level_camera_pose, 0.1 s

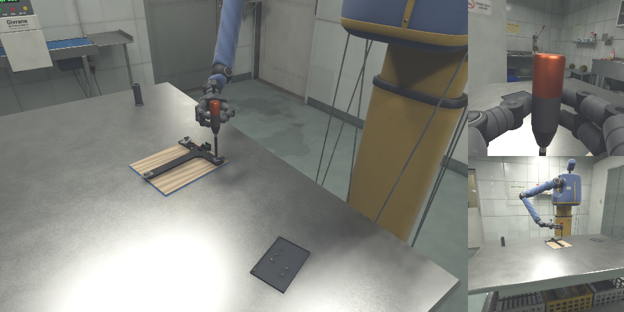R -64 474 975, 10 4 -99, -100 -1 -10, 27, tips 0 -26 176, 15 23 178, -15 24 177. Base. Camera 669, 0 54 84, 100 0 0
R484619494510504401400499490027t500500500i500500500m500500500 B500500500

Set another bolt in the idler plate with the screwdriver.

R484620494509504401400499491012t500520492i500485494m500484494
